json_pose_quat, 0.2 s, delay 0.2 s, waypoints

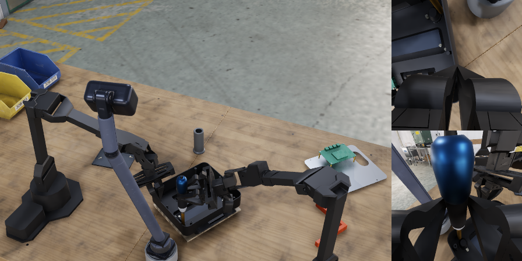R 106 -23 191, -44 84 -32, 89 46 -1, 29. L 142 81 98, 0 -22 -97, -72 67 -16, 0. Camera -810 -521 1282, 70 34 -63, 42 -91 -2
{"right": {"position": [0.106, -0.023, 0.191], "rotation": [0.502, -0.425, -0.692, -0.299], "gripper": 0.029}, "left": {"position": [0.142, 0.081, 0.098], "rotation": [0.043, 0.392, -0.913, 0.103], "gripper": 0.000}}

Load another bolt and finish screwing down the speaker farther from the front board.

{"right": {"position": [0.106, -0.025, 0.190], "rotation": [0.503, -0.421, -0.692, -0.302], "gripper": 0.024}, "left": {"position": [0.142, 0.081, 0.097], "rotation": [0.045, 0.392, -0.912, 0.110]}}
